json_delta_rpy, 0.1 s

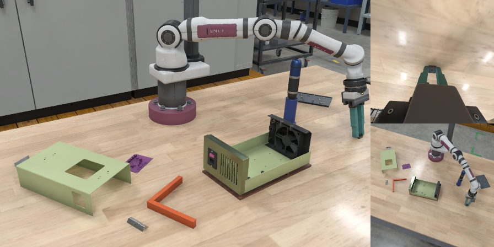R 441 438 15, 27 3 -96, -12 99 0, 20. Camera 1120 -579 583, -78 44 -44, 49 87 0

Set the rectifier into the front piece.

{"arm": {"position": {"x": 0.9, "y": -0.5, "z": 6.0}, "grip": 0.15}}
